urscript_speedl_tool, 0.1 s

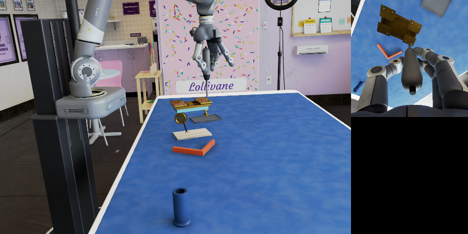R 126 192 1369, 1 100 2, 83 -2 56, 19, tips 0 -20 176, 30 18 178, 0 22 178, -30 108 170. Base. Camera 504, -2 28 96, 100 6 0

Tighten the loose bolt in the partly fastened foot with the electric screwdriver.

speedl(in_tool([-0.009, 0.021, -0.004, 0.00, 0.00, 0.00]), a=5)
rq_move(248)
set_thumb([0.000, 0.000, 0.000])
set_index([0.000, 0.000, 0.000])
set_middle([0.000, 0.000, 0.000])
set_ring([0.000, 0.000, 0.000])
set_base([0.000, 0.000, 0.00])
